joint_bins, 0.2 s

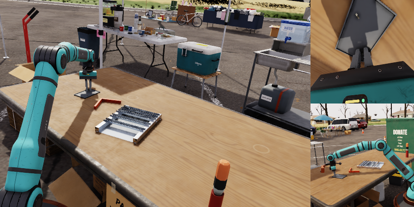R joints -39 34 71 -1 78 -16, 764 564 18, -3 -7 -100, -82 57 -1, 11. Base. Camera -182 -840 659, 70 59 -40, 67 -74 8

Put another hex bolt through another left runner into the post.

128 128 129 128 127 128 26 128 128 128
